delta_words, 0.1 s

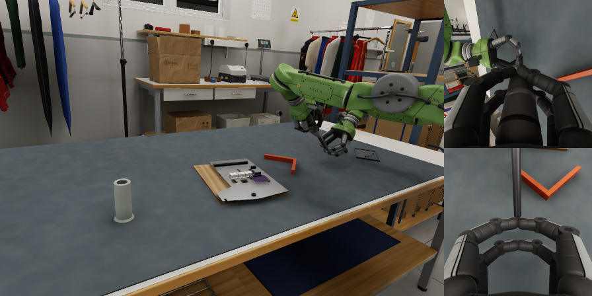R 446 344 1060, -59 72 -36, -52 0 85, 0, tips 19 -6 131, 18 7 130, -18 6 130, -18 -6 130. L 352 226 1005, 60 67 43, -57 74 -36, 0, tips 22 5 142, 18 -10 144, -18 -9 143, -18 17 145. Base. Camera 404, 2 31 95, 100 -6 0

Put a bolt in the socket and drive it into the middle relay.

R left 2 up 4 near 1 tipaway 0t500513491i496482487m500482487r500518487 L right 1 down 1t496492495i500522487m500521487r500472486 B500500500
